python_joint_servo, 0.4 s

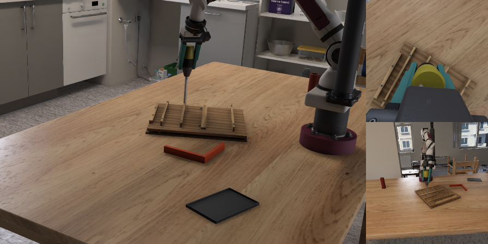R joints -6 36 84 -31 57 39, 512 3 171, 23 -18 -96, -63 -77 0, 38. Camera -309 1556 567, 44 -84 -32, -87 -49 6
arm.servo_j([-0.104, 0.625, 1.462, -0.538, 0.999, 0.678])
arm.gripper.move(0.038)

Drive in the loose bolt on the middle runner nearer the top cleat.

arm.servo_j([-0.102, 0.631, 1.461, -0.535, 0.997, 0.678])
arm.gripper.move(0.028)
